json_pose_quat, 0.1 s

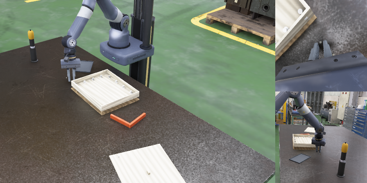R 564 157 18, 15 25 -96, 87 -50 0, 16. Base. Camera 1514 1663 1062, -60 -60 -54, -73 68 5
{"arm": {"position": [0.564, 0.157, 0.018], "rotation": [0.072, -0.857, -0.494, -0.127], "gripper": 0.016}, "base": [0.000, 0.000, 0.000]}

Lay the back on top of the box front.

{"arm": {"position": [0.565, 0.156, 0.031], "rotation": [0.075, -0.862, -0.486, -0.125], "gripper": 0.056}}
